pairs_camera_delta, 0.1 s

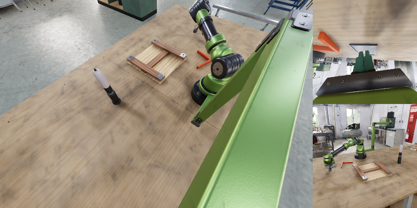R 412 -465 792, 49 81 32, 60 -58 55, 6. Camera 527, 0 -47 -88

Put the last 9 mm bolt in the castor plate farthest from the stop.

position x=-40 y=-15 z=+6 rotation rx=-4.8 ry=-13.3 rz=-8.9 grip=-6
